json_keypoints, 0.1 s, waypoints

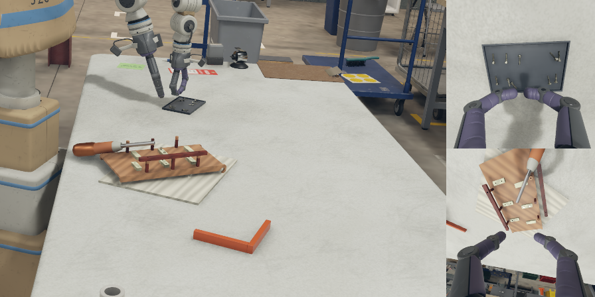R 455 -107 204, 35 3 -94, -39 91 -12, 48, tips 0 -34 146, 0 31 147. L 353 410 30, 0 0 -100, -7 -100 0, 9, tips 0 13 130, 0 -12 130. Base. Camera 999 -1784 739, -20 91 -36, 96 25 9
{"right": {"points": [412.8, -110.9, 316.0, 468.2, -138.6, 207.7, 441.5, -76.3, 199.6], "thumb": [0.0, -33.9, 145.8], "index": [0.0, 31.0, 146.6]}, "left": {"points": [353.2, 409.7, 149.9, 352.2, 396.0, 29.9, 354.4, 424.5, 30.0], "thumb": [0.0, 12.9, 129.9], "index": [0.0, -12.3, 130.3]}, "base": [0.0, 0.0, 0.000]}

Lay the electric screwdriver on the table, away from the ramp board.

{"right": {"points": [399.6, -107.0, 309.1, 461.8, -133.8, 203.0, 409.5, -82.0, 186.2], "thumb": [0.0, -36.9, 145.7], "index": [0.0, 35.3, 146.6]}, "left": {"points": [353.0, 409.8, 149.9, 352.0, 395.9, 29.8, 354.2, 424.7, 29.9], "thumb": [0.0, 12.9, 129.7], "index": [0.0, -12.6, 130.4]}, "base": [-0.2, 0.5, 0.000]}
